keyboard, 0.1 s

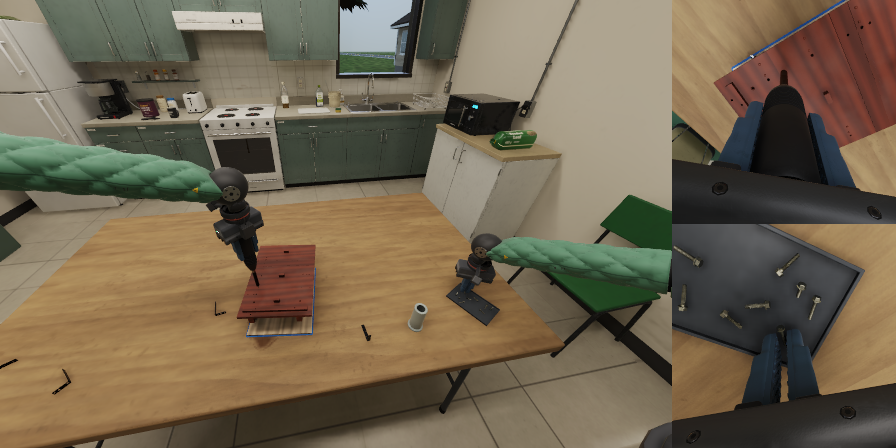R 481 714 556, 0 100 0, -96 0 29, 7. L -253 463 491, -1 100 0, 65 0 76, 36. Base. Camera 1492, 0 60 80, 100 0 0

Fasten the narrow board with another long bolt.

L> w1 x36
